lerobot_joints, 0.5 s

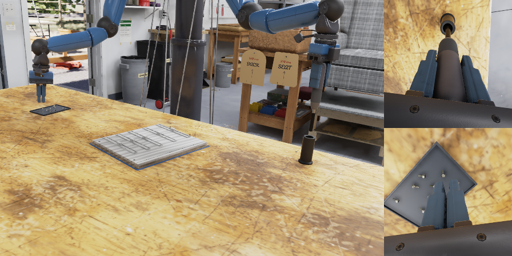R joints 17 12 69 1 -77 104, 500 -342 821, 8 -2 -100, 86 -51 7, 7. L joints 72 39 64 0 -104 0, 260 762 1031, 0 0 -100, -95 32 0, 31. Torso joints 810. Base. Camera 1426 1058 1244, -79 -52 -32, -56 83 5
{"right_j1.pos": 17.0, "right_j2.pos": 12.3, "right_j3.pos": 69.1, "right_j4.pos": 0.5, "right_j5.pos": -77.0, "right_j6.pos": 103.8, "right_grip.pos": 7, "left_j1.pos": 71.8, "left_j2.pos": 39.3, "left_j3.pos": 64.3, "left_j4.pos": 0.0, "left_j5.pos": -103.6, "left_j6.pos": -0.3, "left_grip.pos": 33, "t1.pos": 810.1, "forward.pos": 0.0, "left.pos": 0.0, "turn_left.pos": 0.0}

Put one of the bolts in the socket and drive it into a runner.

{"right_j1.pos": 18.2, "right_j2.pos": 11.5, "right_j3.pos": 68.4, "right_j4.pos": 1.6, "right_j5.pos": -72.2, "right_j6.pos": 68.0, "right_grip.pos": 9, "left_j1.pos": 71.8, "left_j2.pos": 39.2, "left_j3.pos": 64.6, "left_j4.pos": 0.0, "left_j5.pos": -103.9, "left_j6.pos": -0.3, "left_grip.pos": 0, "t1.pos": 810.2, "forward.pos": 0.0, "left.pos": -0.1, "turn_left.pos": 0.0}
